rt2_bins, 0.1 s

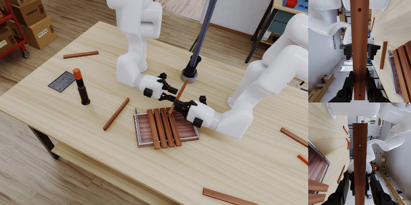R 348 -5 191, 0 100 0, -1 0 100, 46. L 397 52 191, 0 -100 0, 0 0 -100, 25. Camera 958 134 887, -59 -21 -78, -42 90 8

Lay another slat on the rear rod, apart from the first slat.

0 127 131 128 128 128 128 122 128 128 128 128 128 128 254
